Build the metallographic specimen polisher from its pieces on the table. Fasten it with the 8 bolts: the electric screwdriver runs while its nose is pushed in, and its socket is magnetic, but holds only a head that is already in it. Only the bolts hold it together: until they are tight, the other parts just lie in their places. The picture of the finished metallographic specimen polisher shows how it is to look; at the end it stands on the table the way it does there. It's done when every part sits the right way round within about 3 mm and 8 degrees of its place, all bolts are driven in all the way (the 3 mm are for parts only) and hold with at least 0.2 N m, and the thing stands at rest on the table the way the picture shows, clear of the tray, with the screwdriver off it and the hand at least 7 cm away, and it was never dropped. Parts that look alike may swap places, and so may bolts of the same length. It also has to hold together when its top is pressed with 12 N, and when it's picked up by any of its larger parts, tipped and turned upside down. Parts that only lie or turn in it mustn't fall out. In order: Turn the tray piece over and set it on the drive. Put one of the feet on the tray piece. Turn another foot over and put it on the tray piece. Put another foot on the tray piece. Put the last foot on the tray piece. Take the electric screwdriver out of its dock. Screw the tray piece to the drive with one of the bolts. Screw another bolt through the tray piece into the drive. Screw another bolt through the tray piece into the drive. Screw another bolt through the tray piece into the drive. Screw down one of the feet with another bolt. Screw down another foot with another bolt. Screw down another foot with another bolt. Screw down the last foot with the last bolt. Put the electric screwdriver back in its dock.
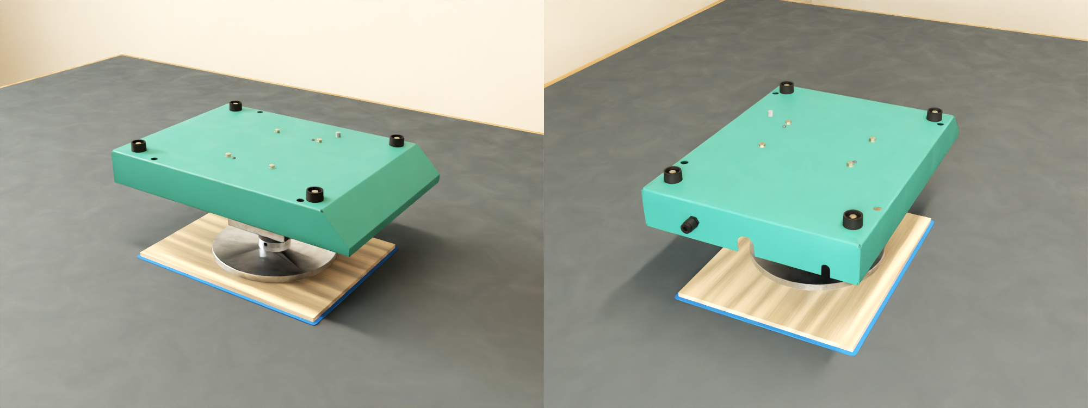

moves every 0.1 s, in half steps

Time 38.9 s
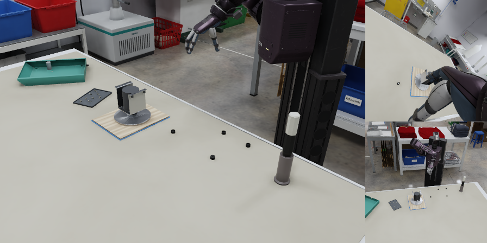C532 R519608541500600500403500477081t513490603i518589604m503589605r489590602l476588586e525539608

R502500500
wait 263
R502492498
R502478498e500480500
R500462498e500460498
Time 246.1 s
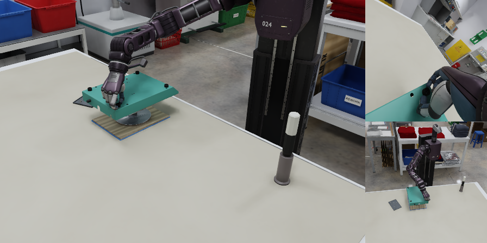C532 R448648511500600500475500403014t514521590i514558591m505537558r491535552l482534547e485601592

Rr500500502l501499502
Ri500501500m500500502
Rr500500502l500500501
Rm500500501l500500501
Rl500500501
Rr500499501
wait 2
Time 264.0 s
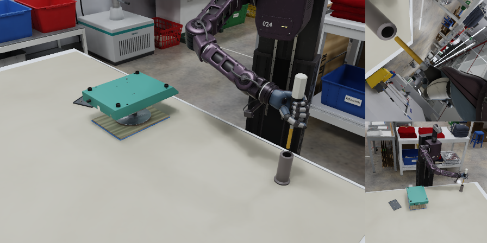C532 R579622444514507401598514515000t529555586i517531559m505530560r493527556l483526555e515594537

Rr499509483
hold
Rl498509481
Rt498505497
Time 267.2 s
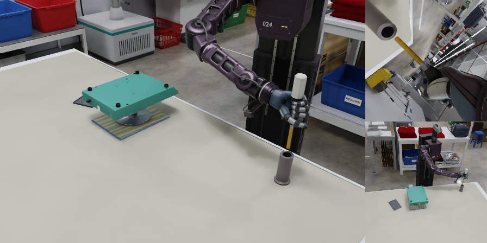C532 R579622444514507401598514515000t529555586i516530559m505529559r492526556l483525554e515594537

Rl498509482
hold
Rr500510485
hold
hold
Rr499510485
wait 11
Rm500509487
hold
Rr498510485
hold
R502494502
R502484502
R502478502r499510485
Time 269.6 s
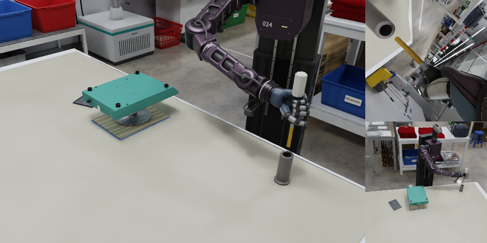C532 R579620445514507401598514515000t529555585i517530559m505530559r492526556l483525554e515593537

R502480500t498505497
R502486500
R502492502
hold
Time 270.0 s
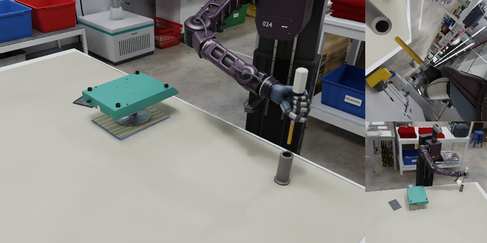C532 R579618444514507401598514515000t529555585i517530559m505530559r492526556l483525554e514591537

Rm499508486
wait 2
B498497502
B495491506
B491483510
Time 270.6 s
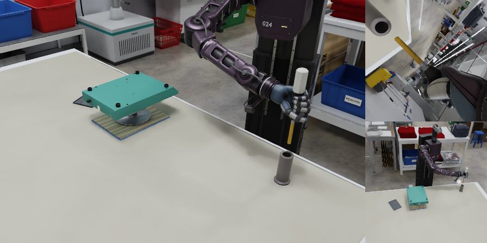C532 R579618445515507401598514516000t529555585i517530559m504530559r492526556l483525554e514591538

B487476514
B483471518
B480465521
Rt499505497r500510486 B478459524
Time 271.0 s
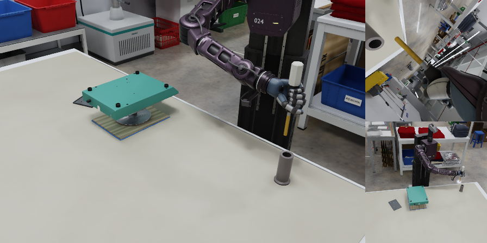C532 R579618455519507402597514520000t529555585i517530559m504530559r492526556l483525554e509591546

R500496502502500500500m500508486 B476455528
B473450531
B471446533
R500498504r499510485 B469442535
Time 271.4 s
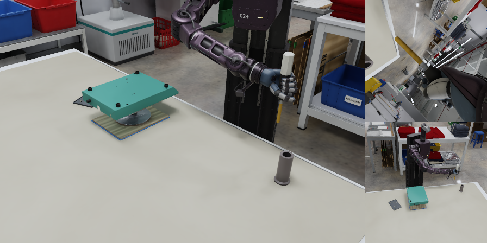C532 R579618473528508404595514528000t529555586i517530559m504530559r493526556l483525554e501591558

B467440536
R498498504 B467439536
Ri501507488l498509483 B467437538
B467437539
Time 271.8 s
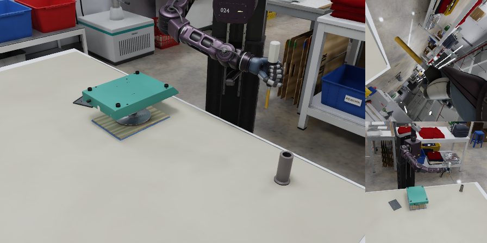C532 R576618497538507408591514539000t529555586i517530559m504530559r493526556l483525554e489591573

B467438537
B467439536
B469441536
B470444534
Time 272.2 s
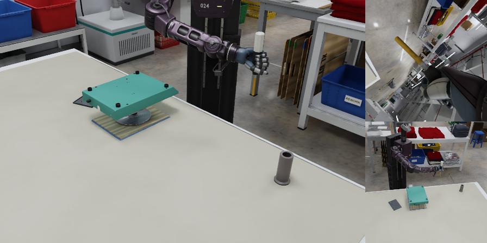C532 R570618521548507413586513549000t529555586i517531559m504530559r493526556l483525554e475591586

Rr498510485 B472448531
B474452529
B477457526
B479463523
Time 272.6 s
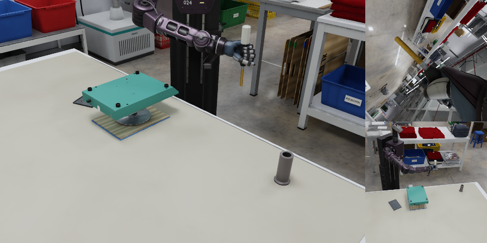C532 R562618542557507418581513558000t529555586i517530559m504530559r492526556l483525554e463591595

Rr499510485 B482468520
Rm500508486 B486474516
Rt499505496 B489480512
B493487508
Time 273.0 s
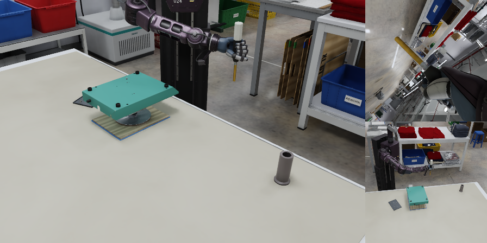C532 R558618552561507421578513562000t529555585i517530559m505530559r492526556l483525554e456591600

B497494504
Rt499505497
hold
hold
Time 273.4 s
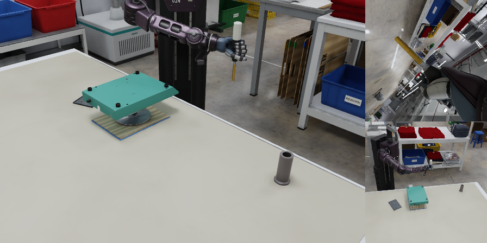C532 R558618553562508422577513562000t530555585i517530559m505530559r492526556l483525554e456591600

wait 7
Rr500510485
hold
hold
hold
hold
hold
Rr499510485
hold
hold
Rr498510484
hold
hold
hold
hold
hold
hold
Rr499510485
Rl498509482
Ri500507487
Rt499506497
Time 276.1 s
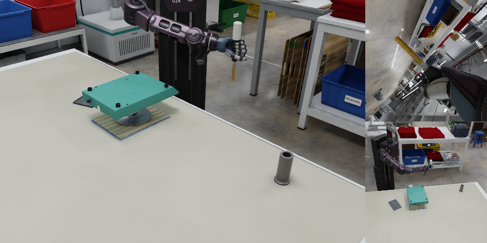C532 R557618553562507422577513562000t530555586i516530559m505530559r492526556l483525554e455591600

hold
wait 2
R490488505500502504500
R476476506501506508500
R455468510501512512500
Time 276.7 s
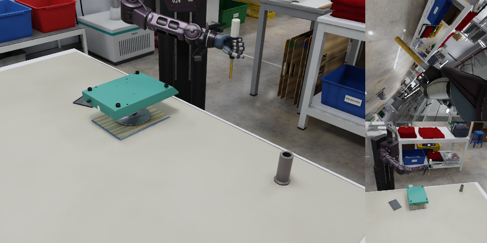C532 R554615553559510420579516560000t530555586i516530559m505530559r492526556l483525554e452590600

R433468516502516518500
R416476522502518524500
R406488523502518526500
R404500523503518528500
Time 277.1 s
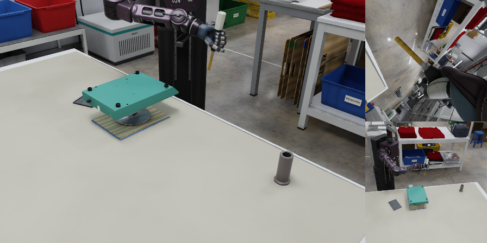C532 R537612557547518414582527551000t530555586i516530559m505530559r492526556l483525554e436586603

R404506525505518530500t498505496i501507488
R404512527507518530500
R404516527509516529500r500510485
R404520527509514529500e442472529
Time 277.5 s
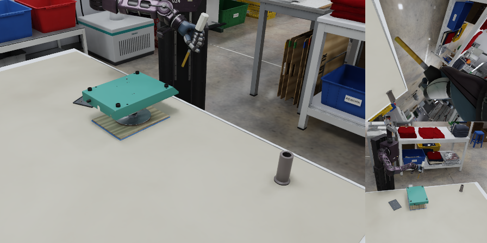C532 R513615562530531410580544541000t530555585i517530559m505529559r493526556l483525554e422580608

R404522527511514531500
R406526529511512531500r499510485
R408528530513512529500
R408528530515510529500
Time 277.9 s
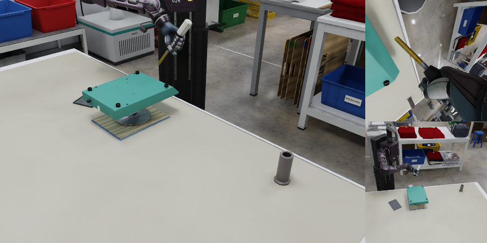C532 R492621568514542410572558538000t530555585i517530559m505529559r493526556l483525554e410575615

R408530530515508529500l498510483
R410532530514508527500
R409534532516506527500
R409534532518506526500t499504498
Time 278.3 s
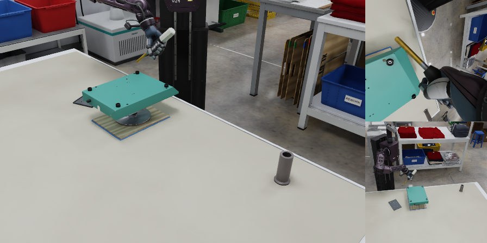C532 R472628575501552415561567542000t530555585i517531559m505529559r493526555l483525554e401571624

R411536532520506524500
R413538532520504522500
R413542534520502522500r498510485e472492541
R413546534522502522500
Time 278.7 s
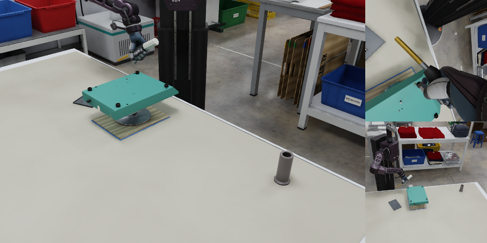C532 R452637582490563423551570550000t530555586i517531559m505529559r492526555l483525554e395570633

R417548534522502520500
R421552533522500518500r499510486
R423556533522500518500
R434558530519500514500
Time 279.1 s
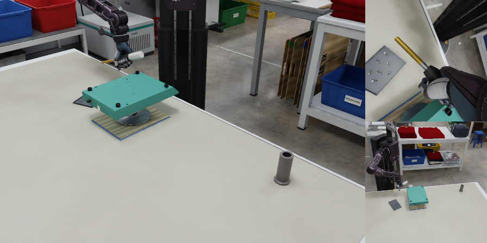C532 R435650589481572433542567561000t530555586i517531559m505529559r492526555l483525554e391571639

R444558525517500511500m499509487
R462550520513500507500
R477538512509500505500e498520504
R489520509
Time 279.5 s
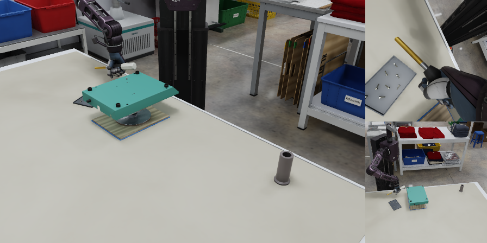C532 R427660593478576439539564566000t530555586i517531559m504529559r492526555l483525554e391575640

R496506504502500502500
Rm500509487
hold
Rl499510484
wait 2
Rl498510484
R502496502500500498500
